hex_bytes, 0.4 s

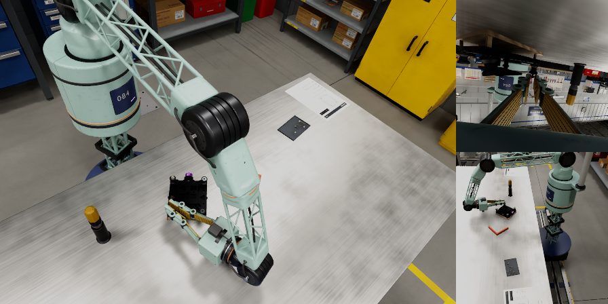R -103 931 515, -80 9 59, -59 2 -81, 11. Base. Camera 1011, 7 76 64, 100 -9 0

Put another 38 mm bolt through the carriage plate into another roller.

8008008008007F3801DA7800800800
